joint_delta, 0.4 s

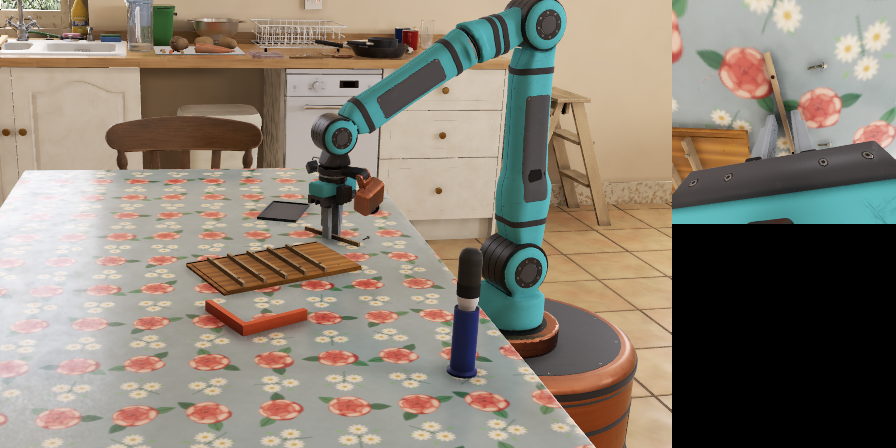R joints 18 -4 124 0 60 -115, 537 -159 775, 0 0 -100, -99 -11 0, 21. Base. Camera 1828 1266 1395, -64 -70 -30, -74 67 3

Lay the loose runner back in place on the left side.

R501497493500511500485 B500500500
